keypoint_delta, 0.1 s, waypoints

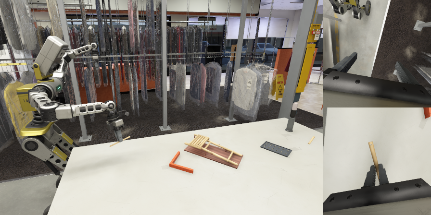R -254 526 921, 22 96 -15, 69 -26 -67, 11. L -630 214 1766, 0 100 0, -26 0 97, 110. Base. Camera 630, -1 34 94, 100 2 0

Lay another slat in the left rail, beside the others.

R554509498524492481520489492 L500500500498499500500499501 B500500500
